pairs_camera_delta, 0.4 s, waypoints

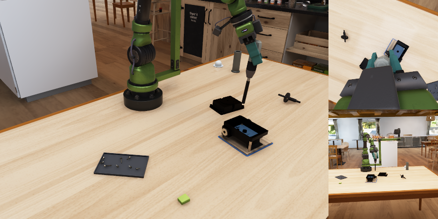R 301 -165 898, 44 85 29, -29 44 -85, 35. Camera 553, 0 -88 -48

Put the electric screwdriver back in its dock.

position x=+24 y=-85 z=+123 rotation rx=+1.0 ry=-15.6 rz=-5.4 grip=-35
